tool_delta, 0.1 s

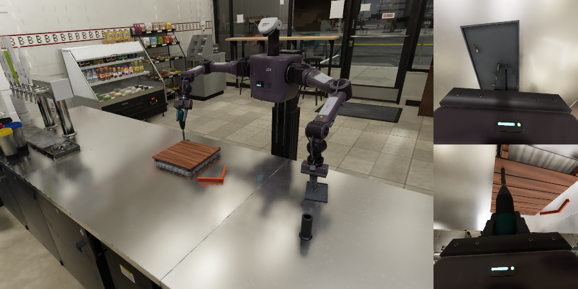R -258 554 1611, -18 82 -54, 95 0 -30, 36. L 406 735 1072, 0 100 0, -86 0 51, 2. Base. Camera 751, -2 42 91, 100 6 0

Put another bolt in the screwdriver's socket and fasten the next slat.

R500500499500499500490 L500500501500500500499 B500500500
